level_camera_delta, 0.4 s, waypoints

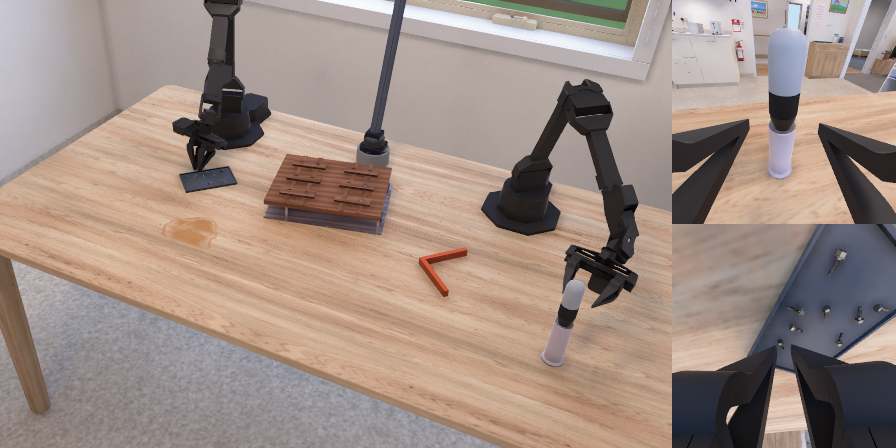R -355 1052 1695, -22 92 -33, 81 -1 -59, 13. L 545 943 1066, -63 29 -72, -75 0 66, 62. Camera 1085, 2 59 81, 100 -4 0

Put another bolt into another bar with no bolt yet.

R500516501500500500500 L500500500500500500500
